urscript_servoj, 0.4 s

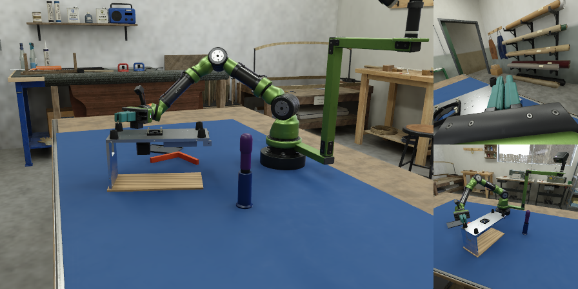R joints 49 55 33 89 69 75 15, 585 -61 206, 71 70 10, 70 -71 0, 6. Camera 768 1223 473, -36 -89 -27, -93 38 1
servoj([0.8503, 0.9560, 0.5749, 1.5494, 1.1994, 1.3143, 0.2675])
rq_move(238)

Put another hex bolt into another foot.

servoj([0.8513, 0.9625, 0.5764, 1.5481, 1.1978, 1.3163, 0.2551])
rq_move(239)
